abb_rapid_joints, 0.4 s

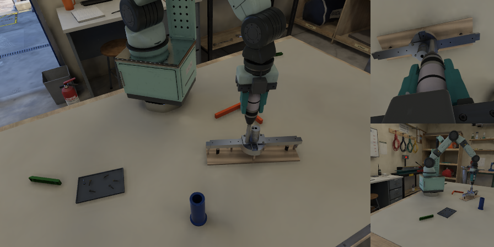R joints -61 35 -1 102 1 42 42, 238 396 219, 0 0 -100, 32 -95 0, 36. Camera 799 422 670, -68 -28 -68, -32 94 -7
MoveAbsJ [-61.5,35.3,-0.9,102.4,0.9,42.4,41.7], vmax, fine, tool0;
g_MoveTo 36.0;

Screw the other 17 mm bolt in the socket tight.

MoveAbsJ [-61.7,35.6,-1.1,102.6,0.7,41.6,42.0], vmax, fine, tool0;
g_MoveTo 0.0;
